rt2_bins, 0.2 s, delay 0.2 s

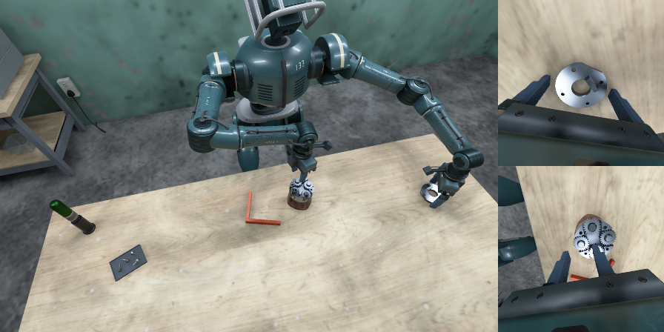R 385 -4 141, -1 1 -100, 97 23 0, 42. L 518 514 15, 0 0 -100, -82 57 0, 110. Base. Camera 875 -250 907, -59 8 -80, 21 98 -5

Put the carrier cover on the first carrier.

0 128 128 128 128 128 128 158 128 128 128 128 128 128 114 128 128 128
